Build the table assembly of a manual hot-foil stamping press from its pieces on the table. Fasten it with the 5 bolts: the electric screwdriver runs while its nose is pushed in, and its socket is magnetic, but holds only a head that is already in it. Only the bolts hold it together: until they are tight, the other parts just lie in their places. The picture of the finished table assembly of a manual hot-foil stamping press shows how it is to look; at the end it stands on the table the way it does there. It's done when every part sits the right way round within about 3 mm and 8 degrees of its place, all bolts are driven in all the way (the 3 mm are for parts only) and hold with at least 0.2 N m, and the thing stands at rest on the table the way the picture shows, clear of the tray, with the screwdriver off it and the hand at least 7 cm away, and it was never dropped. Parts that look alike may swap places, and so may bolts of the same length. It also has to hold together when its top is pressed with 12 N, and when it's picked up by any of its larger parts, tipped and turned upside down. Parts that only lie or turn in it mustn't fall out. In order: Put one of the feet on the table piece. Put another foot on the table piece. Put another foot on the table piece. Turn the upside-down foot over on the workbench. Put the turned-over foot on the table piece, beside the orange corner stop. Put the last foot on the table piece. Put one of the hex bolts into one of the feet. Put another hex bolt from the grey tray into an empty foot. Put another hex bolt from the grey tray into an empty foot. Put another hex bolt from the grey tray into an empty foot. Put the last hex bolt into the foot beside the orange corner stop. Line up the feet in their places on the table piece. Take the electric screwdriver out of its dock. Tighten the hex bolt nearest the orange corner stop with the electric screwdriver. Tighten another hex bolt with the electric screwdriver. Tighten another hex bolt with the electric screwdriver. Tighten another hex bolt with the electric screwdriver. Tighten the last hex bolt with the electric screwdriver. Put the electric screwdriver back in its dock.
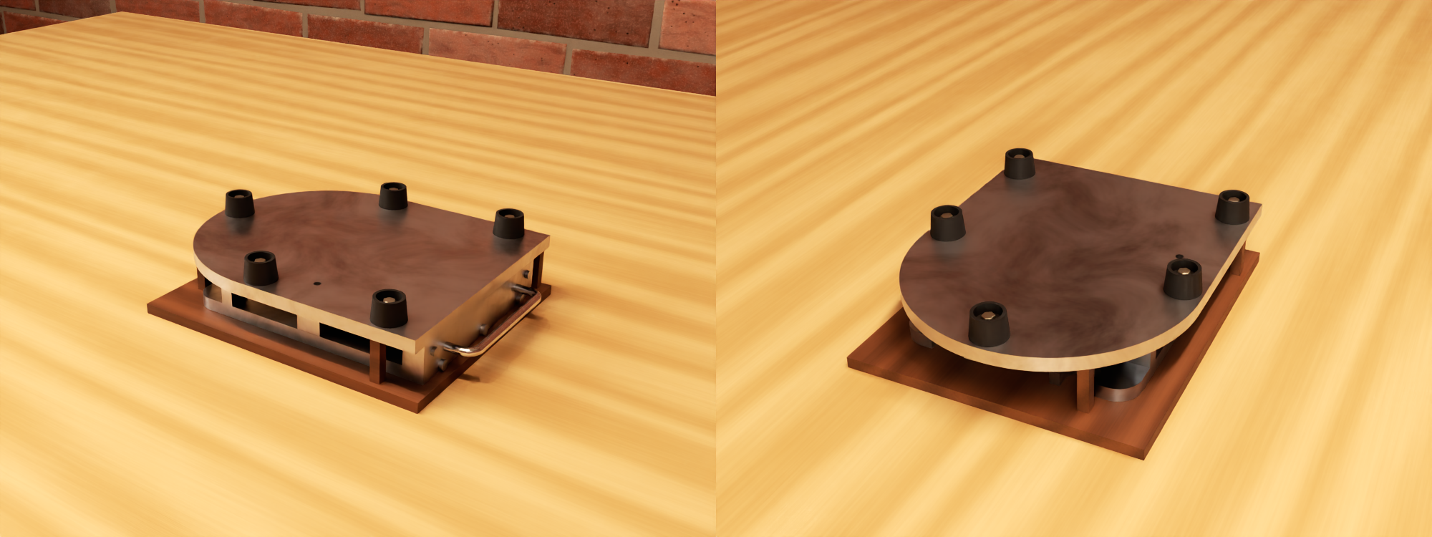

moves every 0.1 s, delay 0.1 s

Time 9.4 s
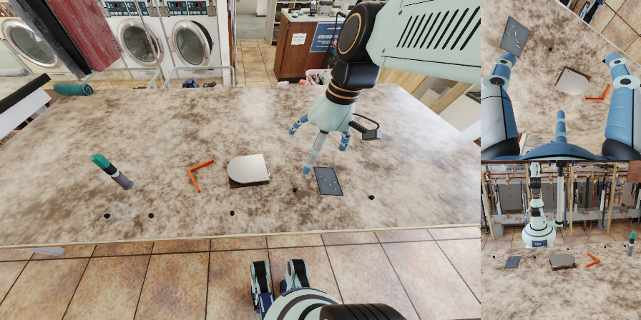C552 R550582327500600499400500496142t500418647i571541647m429541647e552507240

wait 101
R500501500t500505500i495497500m505497500
R500504500500501500500t500512500i490494500m510494500
R501509501500502500500t500511500i490494500m510494500
R503518502500504500500t500509499i491495499m509495499
R504527503500506500500t500506500i491495500m509495500
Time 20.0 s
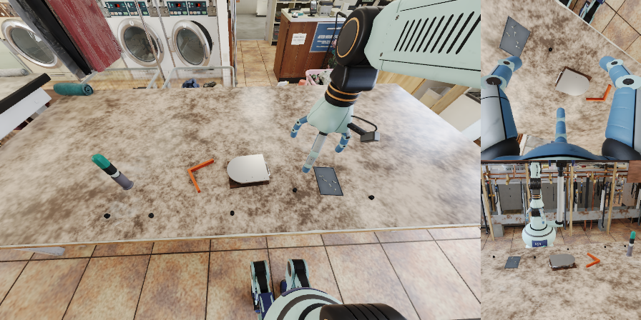C552 R550585327500600499400500498124t500430647i560535647m440535647e552507241

R505537504500508500500t500505500i490495500m510495500
R506545505500509500500t500506500i490494500m510494500
R507547507500509500500t500507500i490494500m510494500
R508546508501510500500t500508500i490494500m510494500
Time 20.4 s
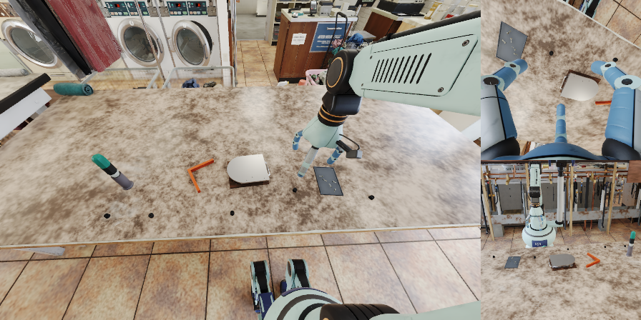C552 R553602329500600499401500510101t500437647i549528647m451528647e551508249

R507546507501510500500t500508500i490494499m510494499
R506546505501510500500t500508500i490494495m510494495
R506547505500510499500t500509500i490494491m510494491
R506546506500510499500t500509500i489494487m511494487
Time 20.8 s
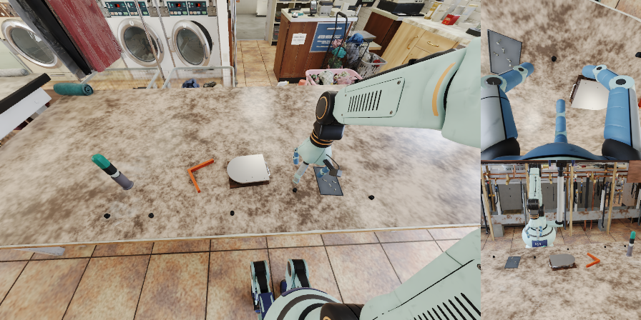C552 R556622331500600499403500525075t500447647i536521644m464521644e552512262

R506543506501508500500t500511495i490494490m510494490
R506539505501507500500t500512491i490495495m510495495
R505532505t500512488i497498498m503498498
R505525506501502500500t500513491i496498500m504498500
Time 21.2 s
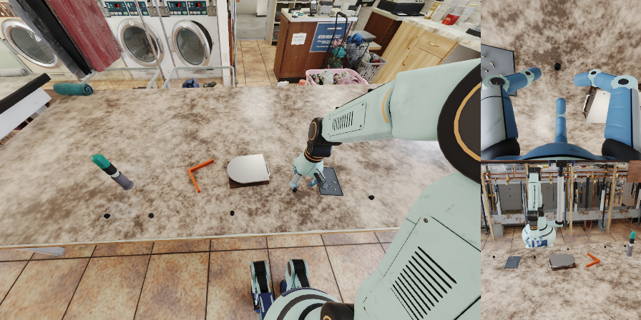C552 R558640334500600499407500536046t500462640i524514633m476514633e553517274

R504518504
R503511502500501500500t500507498
R502506501t500505499
R502504501t500495502i496498498m504498498
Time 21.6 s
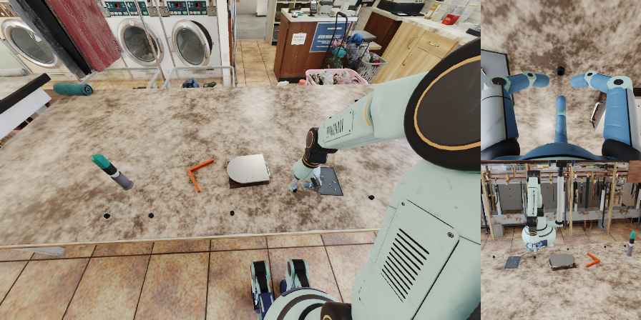C552 R560647335500600499407500538035t500473633i522513633m478513633e554520279

Rt500500499i492495496m508495496
Rt500502499i500499500m500499500
Ri502501501m498501501
hold
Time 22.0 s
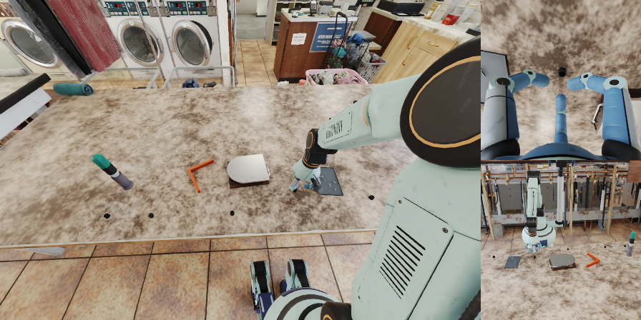C552 R560648335500600499407500538028t500474633i518510631m482510631e554520279

hold
hold
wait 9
R500503500
R499507499
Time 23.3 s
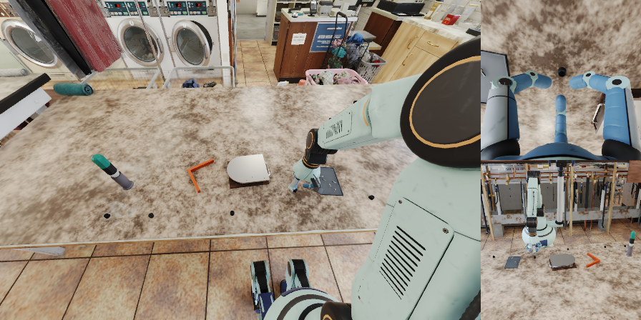C552 R560648335500600499407500538031t500476632i520511632m480511632e554520279

R498513498
R498518497
R499517498
R500513500
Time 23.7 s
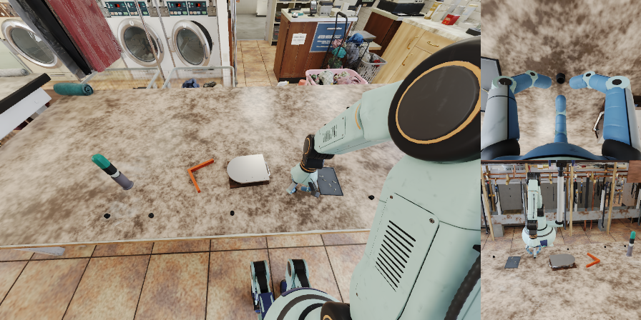C552 R559655335500600499407500538031t500476632i520511632m480511632e554522283

R501509500
R501505500
hold
hold
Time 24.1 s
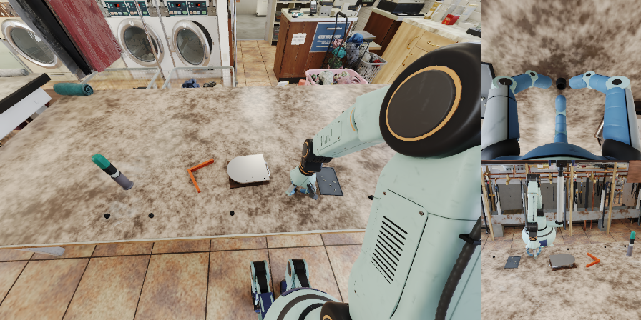C552 R560658335500600499407500538031t500476632i520511632m480511632e555524285

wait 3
R500501500
R500502500
R500504500
R500505500
R499505500
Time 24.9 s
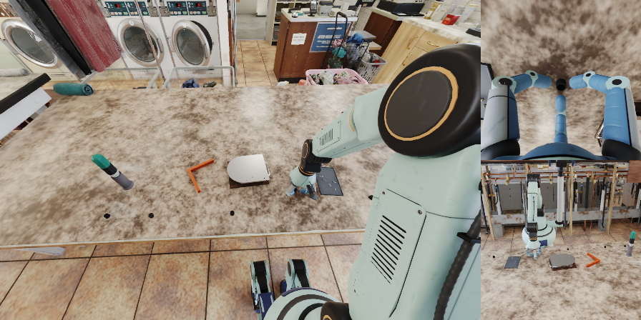C552 R560659335500600499407500538031t500476632i520511632m480511632e555525286

R499503500
R500502500
R500502500
hold
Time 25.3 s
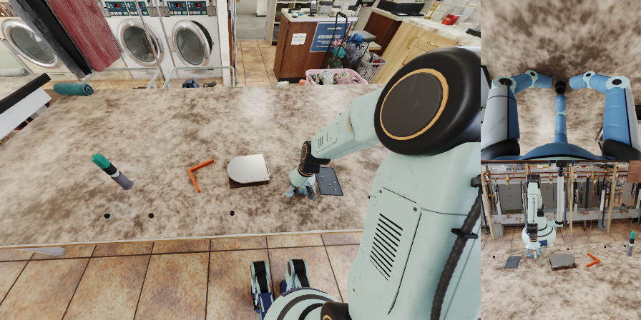C552 R560660334500600499407500538031t500476632i520511632m480511632e555525287

R500502500
R500502500
R500502500
R501502500
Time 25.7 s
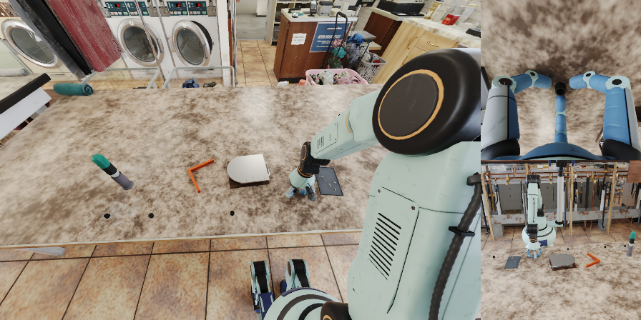C552 R560661335500600499407500538031t500476632i520512632m480512632e555526287

R500500500
Rm499500501
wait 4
Rt500505500i496498500m504498500
hold
Rt500505500i496498500m504498500
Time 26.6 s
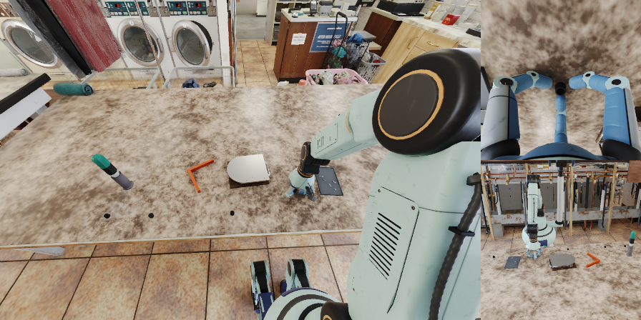C552 R559661335500600499407500538025t500479632i518510632m482511632e555525287

Rt500503500i496498500m504498500
Rt500503500i496498500m504498500
Rt500503500i496497500m504498500
Rt500504500i496497500m504497500
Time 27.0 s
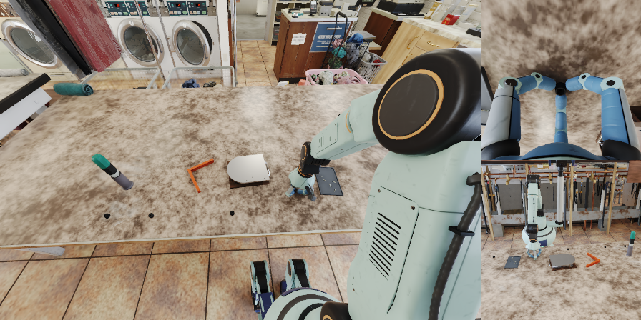C552 R559661335500600499407500538016t500483632i513508632m486508632e555526287

Rt500504500i496497500m504497500
Rt500499500i499500500m500499500
Rt500501498i497498497m503498497
hold
Rt500503498i496498497m504498497
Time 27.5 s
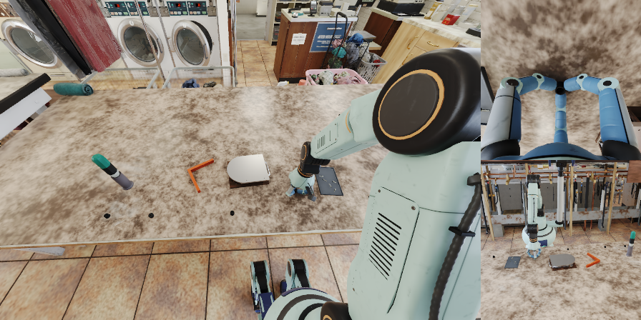C552 R559661335500600499407500538013t500484632i512507632m487507632e555526288

Ri497498499m504499499
Rt500503499
hold
Ri496498498m503498498
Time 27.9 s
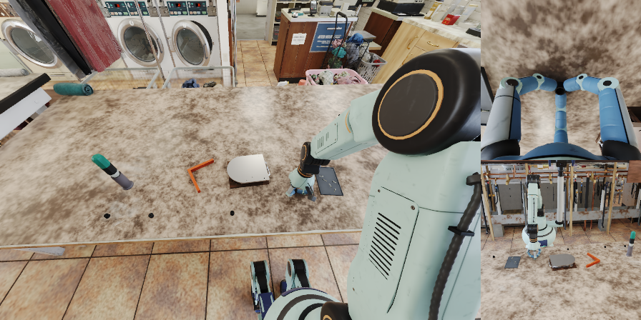C552 R559661335500600499407500538013t500485632i512507632m488507632e555526287

hold
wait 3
R500499500
R500496500
R499491501
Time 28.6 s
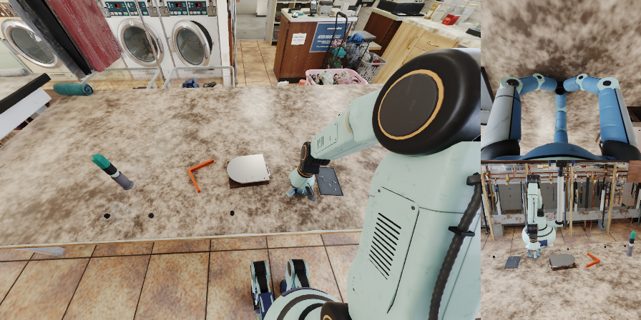C552 R559660334500600499407500538013t500485632i512507633m488507632e555525287

R495482502
R490475502
R487472503500501500500
R485473504500503500500
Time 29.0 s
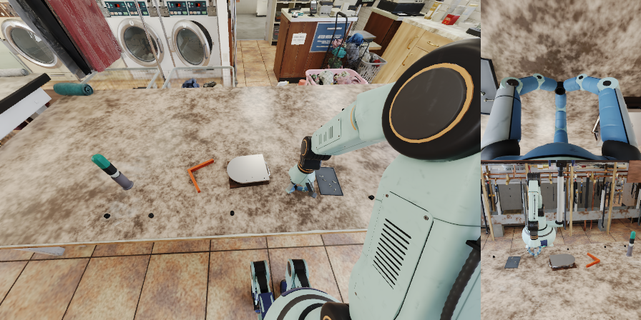C552 R557652335500600499408500538013t500485632i512507632m488507632e553521280

R484480505500506500500
R483487506500509500500
R481495506500513500500
R479498507500516501500
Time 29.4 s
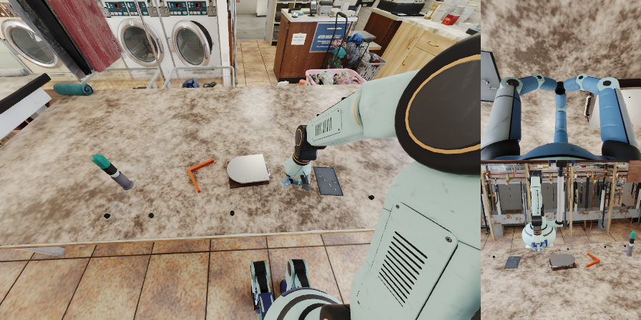C552 R550644338500600500412501548013t500485632i512507632m488507632e550519278

R479499508500517501500
R478499508500518500500
R477500508500518500500
R477500508500517500500
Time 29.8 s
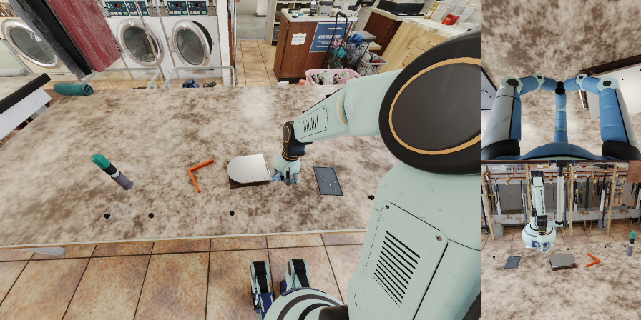C552 R540644341501600500428501569013t500485632i512507632m488507632e547520280

R479500507500517501500
R481500506500515501500
R484500505500512500500
R488500504500510500500
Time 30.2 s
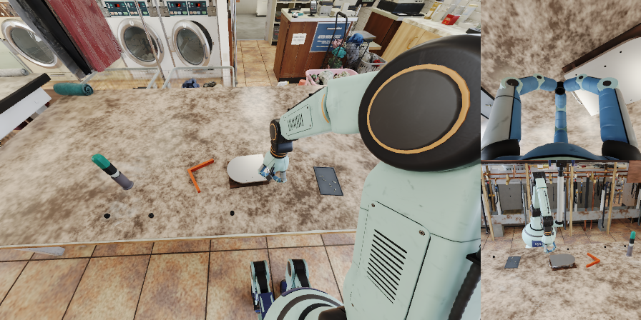C552 R531644344500600499446501584013t500485632i512507632m488507632e544522282

R492500503500507501500
R495500502500504501500
R496500501500502500500
R497500501500501500500
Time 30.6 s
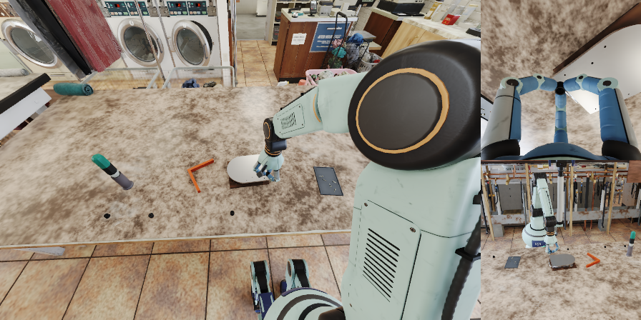C552 R528644345500600499454501589013t500485632i512507632m488507632e543523283

R499500501
hold
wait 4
Rt500502499
hold
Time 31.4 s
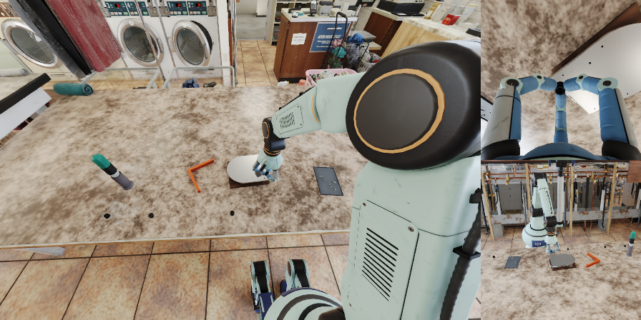C552 R527644345500600499455501589013t500485632i512507632m488507632e543523283

hold
R500500500500501500500
hold
hold
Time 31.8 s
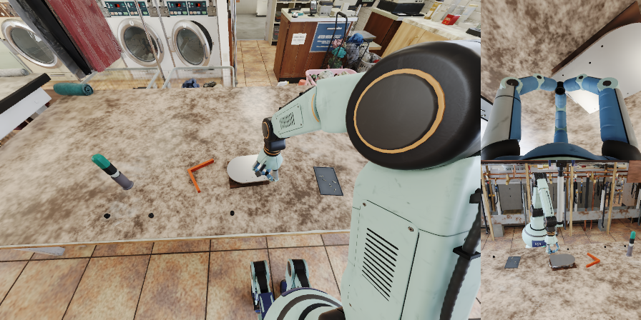C552 R527644345500600499456501590013t500485632i512507632m488507632e543523283

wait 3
R499504500
R498509500
R497511499i496497497
R497511499
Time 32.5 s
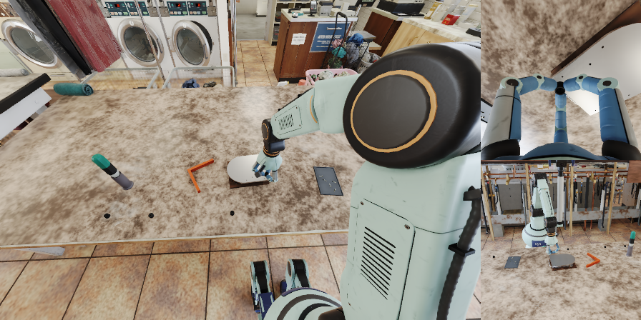C552 R527646345500600499456501590013t500485632i512507632m488507632e543524285

R498509500
R499505500
hold
hold
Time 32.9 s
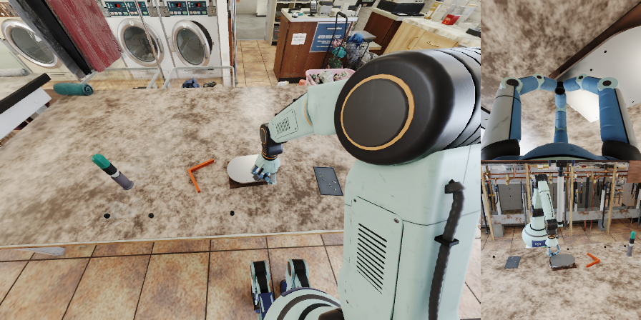C552 R526649345500600499456501590013t500484632i512506632m488507632e542525286

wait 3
R499501500
R499503500
R500504500
R501504500
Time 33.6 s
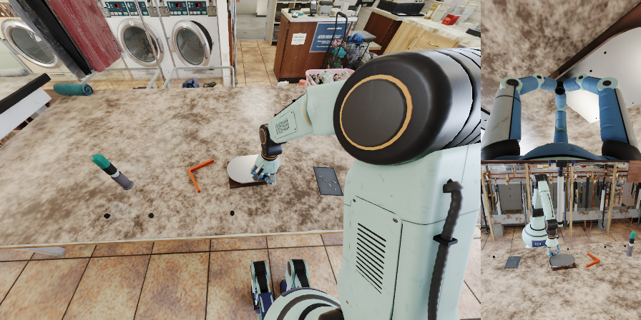C552 R526650345500600499456501590013t500484632i512506632m488507632e542526287

hold
R500502500
R499503500
hold
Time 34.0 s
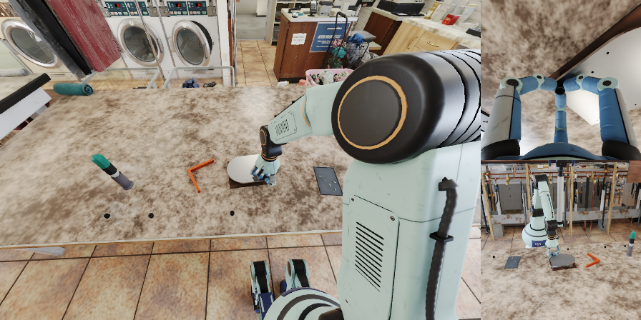C552 R526651345500600499456501590013t500484632i512506632m488507632e542526287

R500500500t500503499i497499499
Ri497499499
hold
Rm503498499
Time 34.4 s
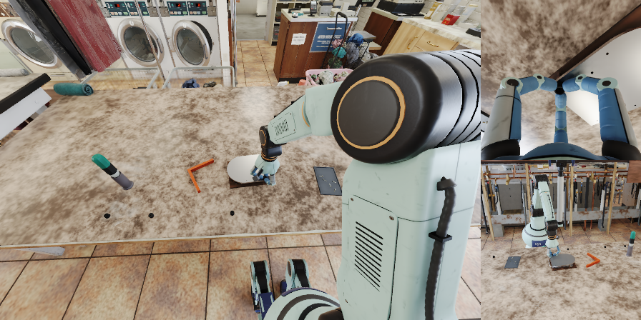C552 R526651345500600499456501590011t500485632i511506632m488507631e542526287

hold
hold
hold
Rt500502499
Rt500499500i501500500m500500499
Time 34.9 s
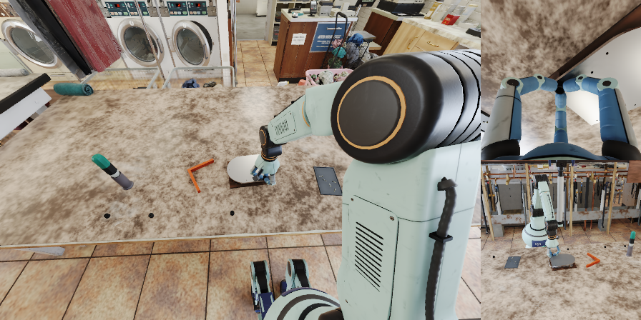C552 R526651345500600499456501590011t500485632i511506632m488507632e542526287

Rt500495500i506503500m495503500
Rt500492501i509505501m492505501
hold
Rm495503501
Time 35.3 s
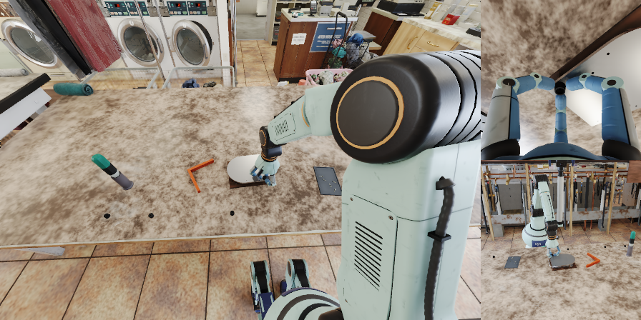C552 R526651345500600499456501590026t500478633i518510632m483510632e542526287

Rm496502501
Ri502501501
hold
hold
hold
hold
Ri501501501
hold
hold
hold
Rm500500501
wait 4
Ri500501500
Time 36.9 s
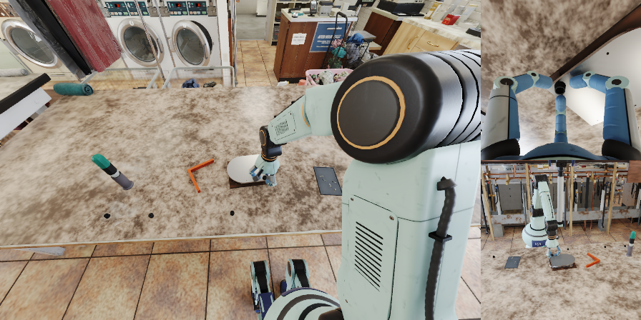C552 R526651345500600499456501590030t500477633i520511633m480511633e542526287

hold
hold
hold
hold
Ri500499500m501500501
hold
Rm501499500
hold
hold
hold
hold
hold
Rm499500501
hold
hold
Ri500501500m499501501
hold
Rm499501500
hold
hold
Ri500499500m499501501
hold
Rm499501501
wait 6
Rm498500501
hold
hold
hold
hold
Rm499501501
hold
hold
R500499500
R500495500
R501491500
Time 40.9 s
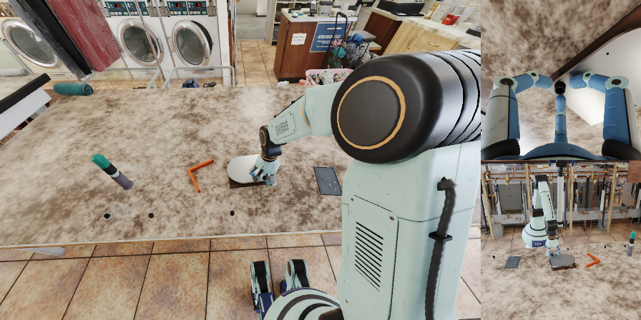C552 R526650345500600499456501590030t500477633i520511632m479512633e542526287

R506488499m501500500
R514488498t500499499i501501500m500500499
R526490496500503500500
R536492494500507500500t500499500
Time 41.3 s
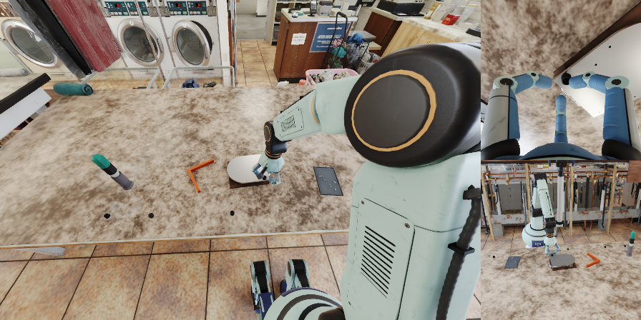C552 R532646344500600499457501590031t500476632i520512632m479512632e545523283

R543495493500512500500
R548498493500515499500
R549500492500517499500
R549501491500517500500
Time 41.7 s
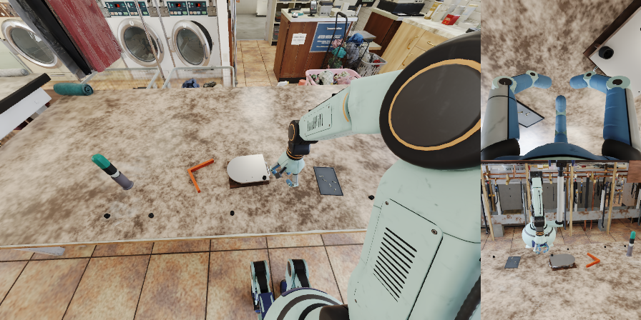C552 R552644341499600500477500597032t500476633i521512632m479512632e552520280

R550500491500517499500
R551499492500517499500
R549499493499516499500
R549500493499516499500
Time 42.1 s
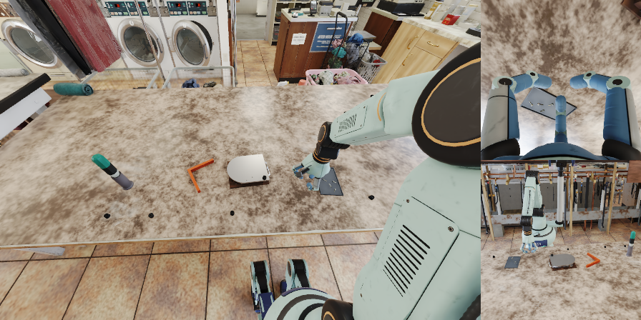C552 R574644337499600499502501600032t500476633i521512632m479512632e558520278

R549500493500516499500
R549501493500517499500
R549502492500517499500
R548502492500516500500
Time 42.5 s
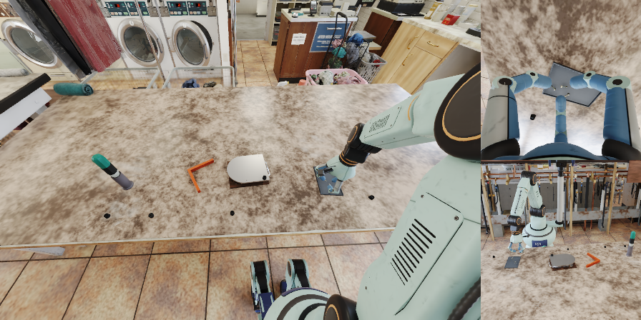C552 R595645334499600499527501596032t500476633i521512632m479512632e566521279

R548500493500516499500
R549500493500517499500
R549499493500517499500
R549498493500516499500
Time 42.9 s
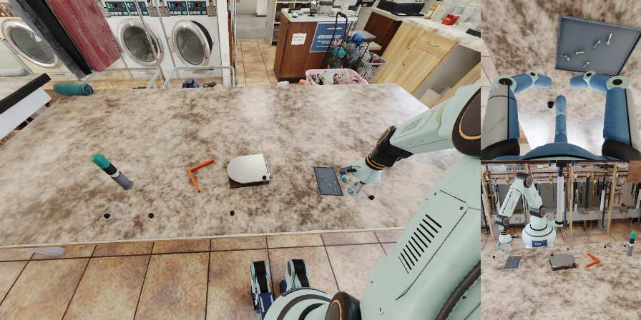C552 R616645331499600500550501587032t500476633i521512632m479512632e575524281

R546499493500515499500
R542501493500513500500
R535505494500509500500
R528508495500505499500
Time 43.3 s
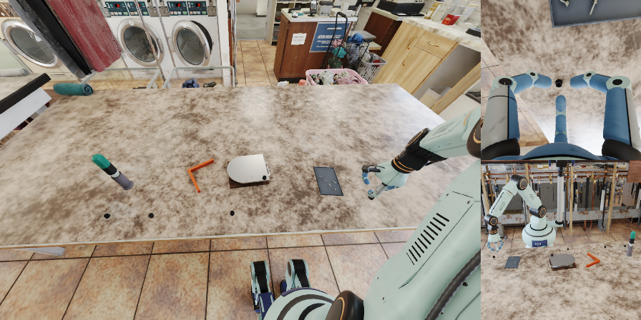C552 R634645328498600500566501576032t500476633i521512632m479512632e585529282

R518508497
R511507499
R506505499
R503503499
